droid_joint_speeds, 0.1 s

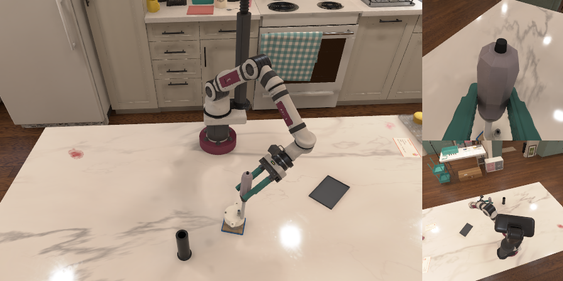R joints -32 45 85 -88 92 -80, 478 57 204, 34 -79 -51, -91 -41 2, 32. Camera 1133 -48 964, -77 1 -64, 3 100 -2

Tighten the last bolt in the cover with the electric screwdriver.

[0.01, -0.24, -0.10, -0.01, 0.18, -0.32, 0.99]
